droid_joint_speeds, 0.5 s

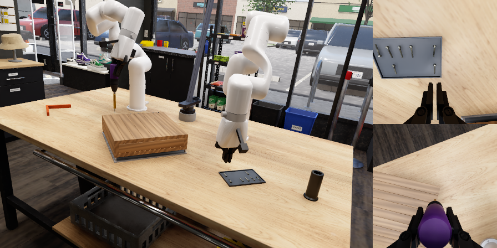R joints 105 -46 -50 130 -55 84 -89, 426 -151 303, 36 -12 -93, -35 -94 -1, 36. L joints -70 7 54 137 -6 42 -145, 455 437 85, -5 -6 -100, 73 -68 0, 5. Camera 1324 738 522, -82 -46 -34, -51 85 9

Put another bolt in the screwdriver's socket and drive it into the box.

[-0.01, -0.01, 0.00, 0.02, -0.01, -0.01, 0.01, 0.99, 0.05, 0.12, -0.06, 0.01, -0.15, -0.08, 0.10, 0.91]
